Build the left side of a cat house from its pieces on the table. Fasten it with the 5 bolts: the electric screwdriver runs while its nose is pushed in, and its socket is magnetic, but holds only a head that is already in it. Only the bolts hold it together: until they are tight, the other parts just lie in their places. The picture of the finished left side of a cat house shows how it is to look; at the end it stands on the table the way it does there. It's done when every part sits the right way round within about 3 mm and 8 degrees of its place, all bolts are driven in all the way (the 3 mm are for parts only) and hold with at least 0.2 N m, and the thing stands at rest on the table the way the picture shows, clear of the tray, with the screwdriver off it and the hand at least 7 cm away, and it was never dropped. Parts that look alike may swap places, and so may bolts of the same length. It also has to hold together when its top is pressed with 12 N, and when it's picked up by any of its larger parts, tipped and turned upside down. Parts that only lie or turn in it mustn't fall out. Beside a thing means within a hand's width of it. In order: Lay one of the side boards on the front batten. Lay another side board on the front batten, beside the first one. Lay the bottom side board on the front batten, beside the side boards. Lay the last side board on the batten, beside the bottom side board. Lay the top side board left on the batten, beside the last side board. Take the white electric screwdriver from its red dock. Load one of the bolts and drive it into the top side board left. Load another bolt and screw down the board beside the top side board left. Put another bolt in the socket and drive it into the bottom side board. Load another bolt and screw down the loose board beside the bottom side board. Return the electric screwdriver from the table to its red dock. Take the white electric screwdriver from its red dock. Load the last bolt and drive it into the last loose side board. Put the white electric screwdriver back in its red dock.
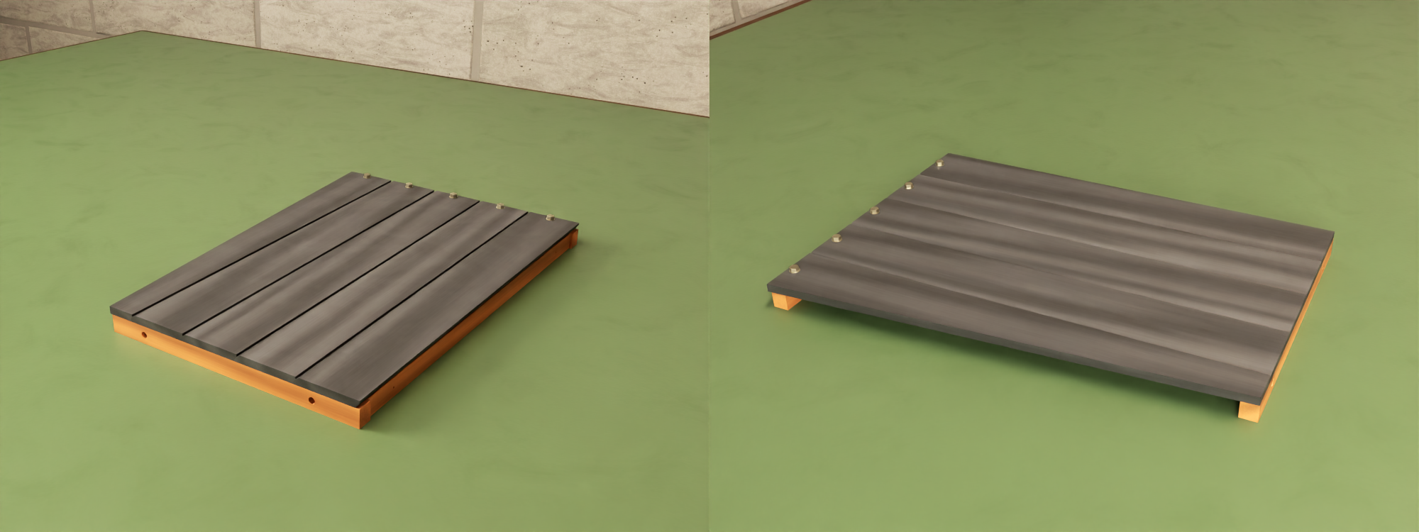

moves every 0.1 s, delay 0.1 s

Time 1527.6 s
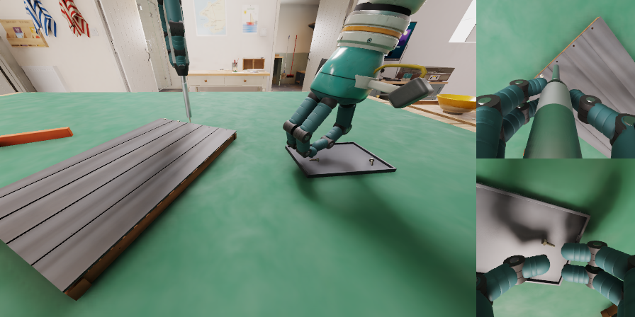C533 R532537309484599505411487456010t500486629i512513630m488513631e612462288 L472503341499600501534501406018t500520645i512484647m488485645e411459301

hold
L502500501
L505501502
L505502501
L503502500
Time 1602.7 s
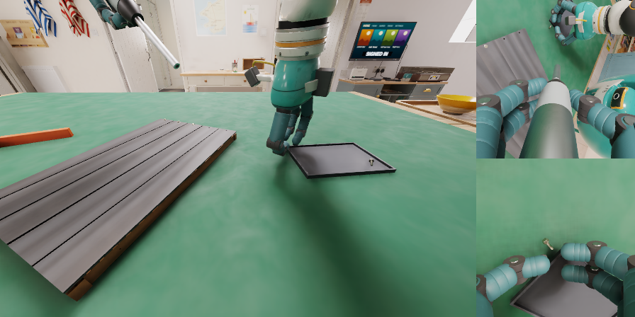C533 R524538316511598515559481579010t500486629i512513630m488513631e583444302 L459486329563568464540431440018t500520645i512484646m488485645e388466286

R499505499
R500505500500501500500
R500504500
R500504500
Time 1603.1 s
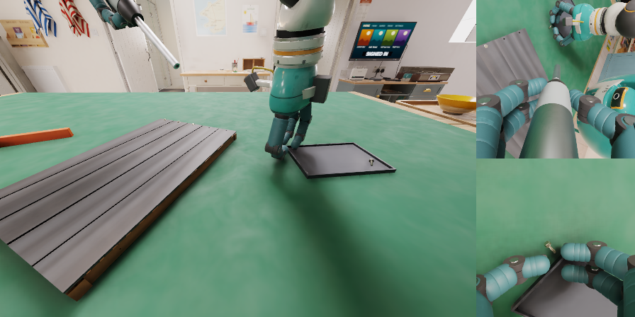C533 R524540316511598515560481578010t500486629i512513630m488513631e582446302 L459486329563568464540431440018t500520645i512484646m488485645e388466286

R500504500
R500504500
R500500500
hold
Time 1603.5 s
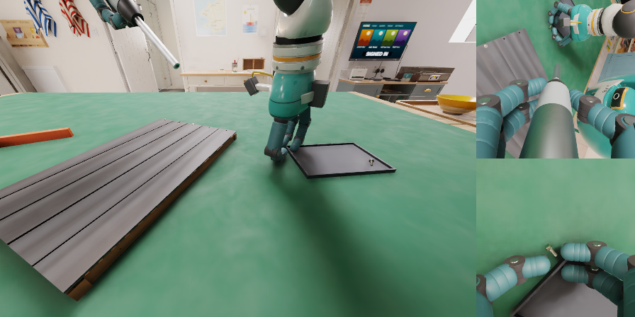C533 R524541316511598515560481578009t500486629i512513630m488513631e582446303 L459486329563568464540431440018t500520645i512484646m488485645e388466286

hold
hold
hold
Ri500501501
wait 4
R500501500t500505500i500495500m500495500
R500503499
R500503499i500495500m500495500
Rt500504501i500495500m500499500
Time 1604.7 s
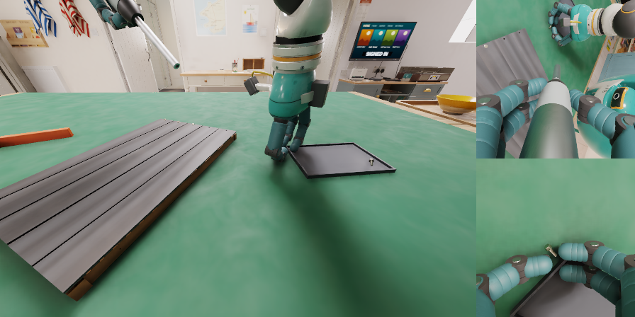C533 R524541316511598515560481578003t500490629i512509631m488510631e582447303 L459486329563568464540431440018t500520645i512484646m488485645e388466286

Ri500496500
Rt500504500
Rt500500499i500499499m500498499
Rt500501498i500497497m500496498
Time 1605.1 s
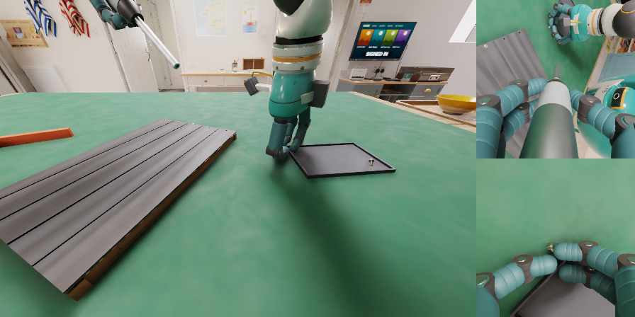C533 R524541316511598515560481578000t500493630i512507632m488511631e582447303 L459486329563568464540431440018t500520645i512484646m488485645e388466286

Rt500503497i500495496m500495498
R500502499i500496497
Rt500503498
hold
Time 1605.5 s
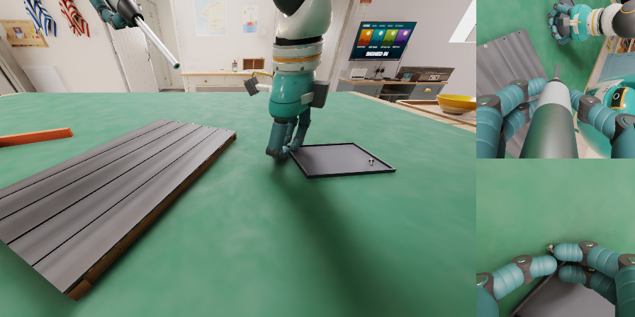C533 R524541316511598515560481578000t500492629i512506631m488510630e582447303 L459486329563568464540431440018t500520645i512484646m488485645e388466286

hold
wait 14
R499498499i500495497
R500493499
R499490499
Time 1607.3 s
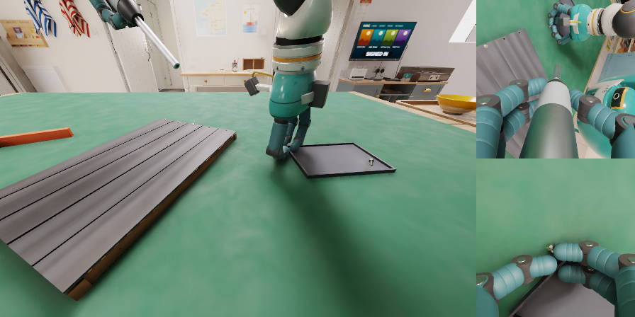C533 R524541316512598515560481578000t500492629i512506631m488509630e582446302 L459486329563568464540431440018t500520645i512484646m488485645e388466286

R499491500
R500495500m500498499
R500498500i500494497
hold
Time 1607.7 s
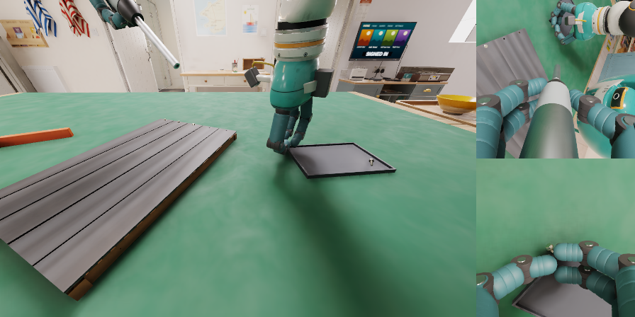C533 R524538316511598515560481578000t500492629i512506631m488506629e583445302 L459486329563568464540431440018t500520645i512484646m488485645e388466286

Rt500504498
Rm500499500
hold
hold
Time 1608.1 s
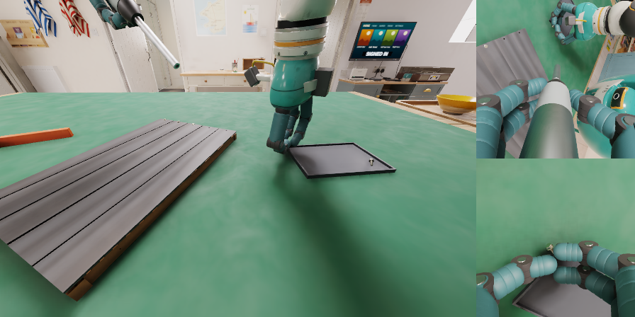C533 R524538316511598515560481578000t500493629i512506631m488504629e583445302 L459486329563568464540431440018t500520645i512484646m488485645e388466286

hold
Ri500493496
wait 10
Rt500504498
R500504500
R500508500
R500509500
R500506501
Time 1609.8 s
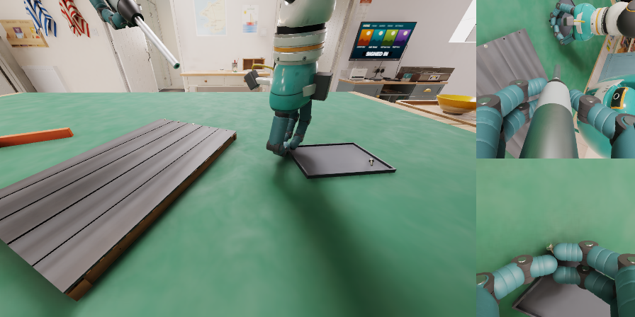C533 R524540316511598515560481578000t500493629i512506631m488504629e582446303 L459486329563568464540431440018t500520645i512484646m488485645e388466286

R500503500
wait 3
Rm500500501
hold
Ri500493495
R500500500t500502499i500496498
R500496499t500501500i500499500m500500501
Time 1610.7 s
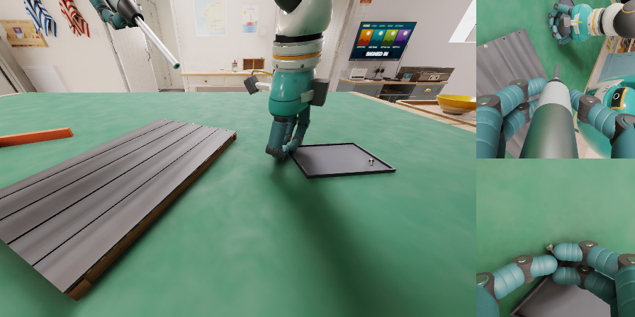C533 R523541316511598515560481578000t500493629i512506631m488504628e582447303 L459486329563568464540431440018t500520645i512484646m488485645e388466286

R501493499t500499500i500501500m500501500
R501492500t500497500i500503500m500503499
R500494500t500495500i500505500m500504500
Rt500495500i500506500m500506501
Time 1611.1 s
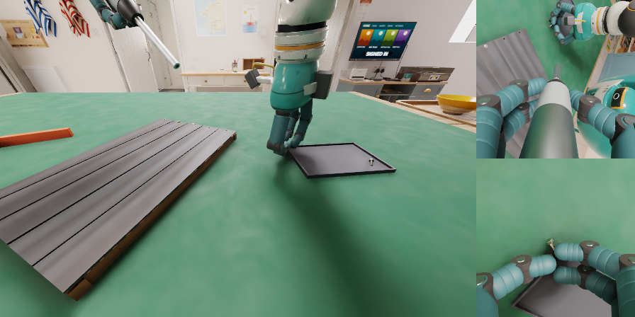C533 R524538315511598515560481578001t500490629i512509631m488506628e583445302 L459486329563568464540431440018t500520645i512484646m488485645e388466286

Rt500496500m500505502
Rm500504502
Rm500503502
Rm500502501
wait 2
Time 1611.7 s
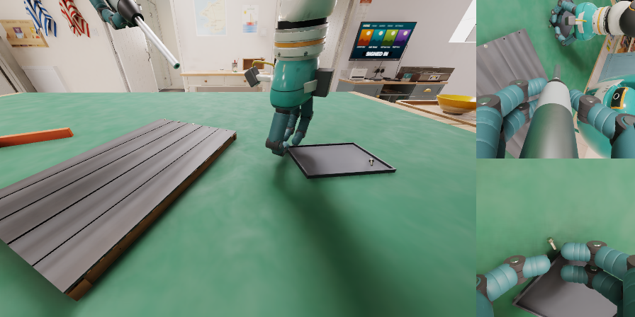C533 R524538315511598515560481578010t500486629i512513631m488513630e583445302 L459486329563568464540431440018t500520645i512484646m488485645e388466286

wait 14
R500500500500502500500
R499501501500506500500
R499503501500510500500
R499504500500511500500e494501502
R500504500500509500500
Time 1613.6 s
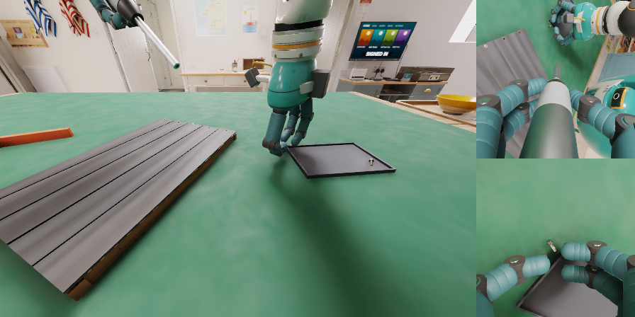C533 R523539316513598514568481571010t500486629i512513631m488513630e581446303 L459486329563568464540431440018t500520645i512484646m488485645e388466286

R500504500500505500500
R500504500500502500500
R500504500
R500503500
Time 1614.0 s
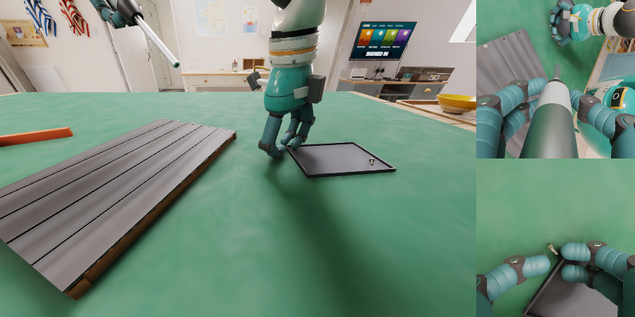C533 R523540316514598513573481566010t500486629i512513631m488513631e580446303 L459486329563568464540431440018t500520645i512484646m488485645e388465286

R500504500
R500500500
hold
hold
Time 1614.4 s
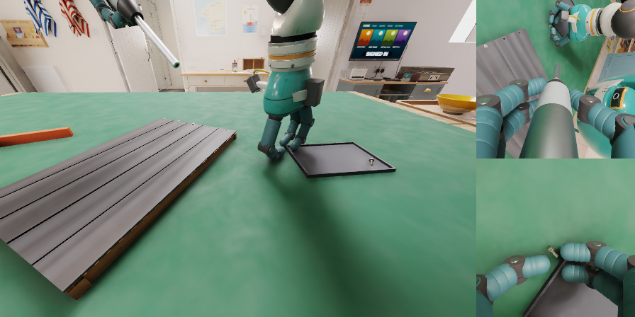C533 R523541316514598513572481566010t500486629i512513631m488513631e580447303 L459486329563568464540431440018t500520645i512484646m488485645e388466286

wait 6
Rt500504500i500496500m500497500
R501501500t500505500i500495500m500495500
R502503499t500505500i500495500m500499500
Rt500504500i500495500m500501500
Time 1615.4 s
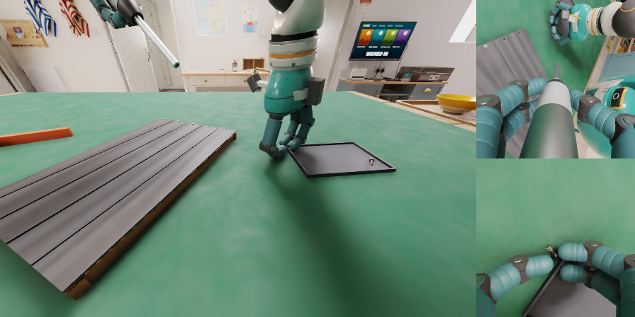C533 R524541316514598513572481566002t500490629i512509630m488511631e581447303 L459486329563568464540431440018t500520645i512484646m488485645e388465286

Rt500504500i500495500
Rt500499500i500500501m500499500
Rt500500499i500500499m500496499
Rt500502498i500499499
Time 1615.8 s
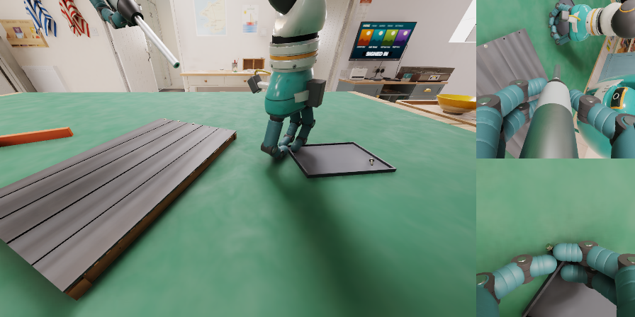C533 R524541316514598513572481566000t500492629i512506630m488511631e581447303 L459486329563568464540431440018t500520645i512484646m488485645e388466286

Rt500503498i500498499m500496498
R500501500t500503498
Ri500498499m500496498
Rt500502498i500498499m500496498
